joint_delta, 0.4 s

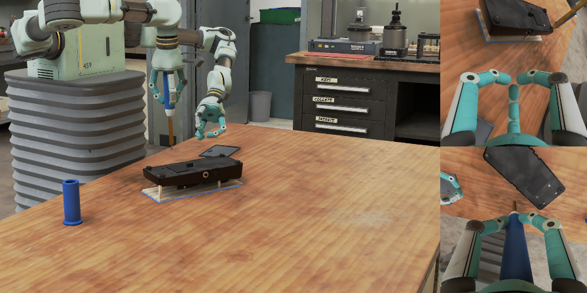R joints 110 29 -102 104 -96 93 -32, 458 -81 249, -6 12 -99, -25 -96 -10, 22, tips 0 -17 146, 19 7 146, -16 12 146. L joints 78 62 -108 122 -98 20 -48, 426 130 95, 25 -76 -60, -16 -65 74, 12, tips 0 14 133, 12 -7 132, -12 -7 133. Torso joints 336. Base. Camera 1527 -1461 576, -53 81 -26, 84 55 0

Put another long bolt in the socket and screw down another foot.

R538574439572445531475485t501524487i465486475m531481477 L553513498530410691875499t500500500i500500501m500500500 B500500500
